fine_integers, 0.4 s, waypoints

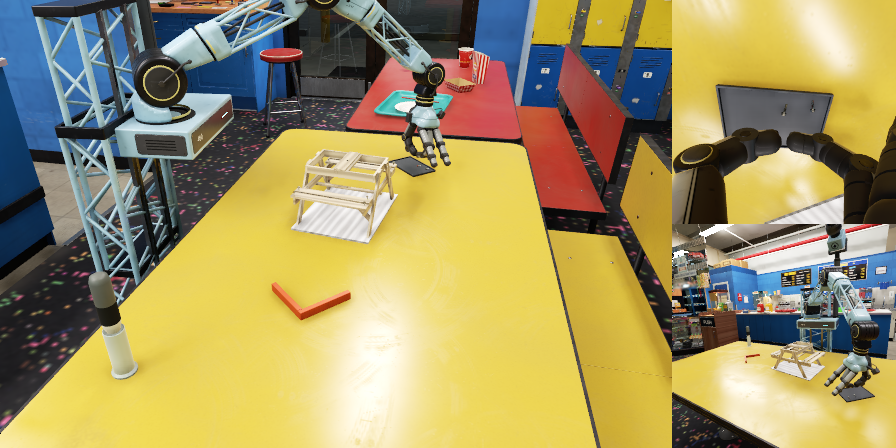R 765 381 47, -8 -9 -99, 63 -77 2, 5, tips 0 -15 158, 30 123 159, 0 13 160, -30 125 157. Base. Camera 730 -1325 729, -13 86 -49, 99 14 -1
76454,38103,4711,28958,10327,-1587,466,0,-1504,15790,3034,12267,15886,0,1292,15976,-3034,12504,15653,0,0,0

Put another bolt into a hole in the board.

76635,38344,4043,29958,6227,-2392,513,0,-1535,15772,3034,12562,15591,0,1319,15992,-3034,12532,15659,2,6,-1
